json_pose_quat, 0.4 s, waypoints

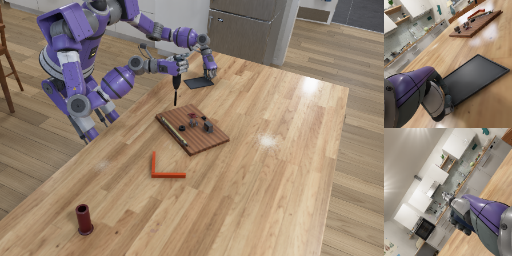R 559 -16 1077, 53 84 8, 84 -54 6, 0, tips 65 95 80, 21 37 77, 5 34 74, -11 32 72. L 509 399 760, 5 -4 -100, -77 63 -7, 0, tips 18 -37 106, 18 -57 108, 6 -43 74, -10 -40 66. Base. Camera 1054 -1205 1717, -28 74 -62, 91 41 8
{"right": {"position": [0.559, -0.016, 1.077], "rotation": [0.336, -0.585, -0.343, -0.654], "gripper": 0.000, "thumb": [0.065, 0.095, 0.080], "index": [0.021, 0.037, 0.077], "middle": [0.005, 0.034, 0.074], "ring": [-0.011, 0.032, 0.072]}, "left": {"position": [0.509, 0.399, 0.760], "rotation": [0.015, -0.428, 0.903, -0.030], "gripper": 0.000, "thumb": [0.018, -0.037, 0.106], "index": [0.018, -0.057, 0.108], "middle": [0.006, -0.043, 0.074], "ring": [-0.010, -0.040, 0.066]}, "base": [0.000, 0.000, 0.000]}

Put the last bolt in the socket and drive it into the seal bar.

{"right": {"position": [0.559, -0.015, 1.077], "rotation": [0.334, -0.587, -0.345, -0.652], "thumb": [0.064, 0.095, 0.080], "index": [0.022, 0.039, 0.070], "middle": [0.005, 0.037, 0.068], "ring": [-0.011, 0.034, 0.067]}, "left": {"position": [0.509, 0.400, 0.758], "rotation": [0.014, -0.427, 0.904, -0.030], "thumb": [0.017, -0.038, 0.106], "index": [0.019, -0.052, 0.107], "middle": [0.006, -0.044, 0.074], "ring": [-0.010, -0.040, 0.065]}}
